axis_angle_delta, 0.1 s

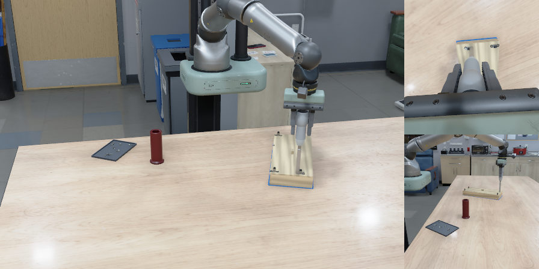R 712 127 183, 0 0 -100, -35 -94 1, 35. Base. Camera 2040 -420 771, -90 17 -39, 19 98 0

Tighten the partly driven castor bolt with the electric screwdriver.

position: 0.0 0.0 -0.2; rotation: 0.97 0.02 -0.25 0.2; gripper: 2.5
